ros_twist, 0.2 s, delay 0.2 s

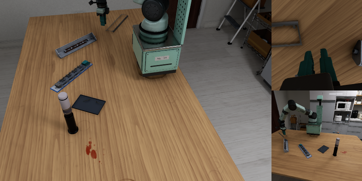R 238 -475 86, 0 0 -100, 46 89 0, 16. Camera 345 1025 859, -17 -70 -70, -98 22 2

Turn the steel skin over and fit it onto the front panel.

twist: {linear: {x: -0.043, y: -0.021, z: -0.094}, angular: {x: 0.01, y: 0.00, z: -0.06}}
gripper: {position: 0.016}
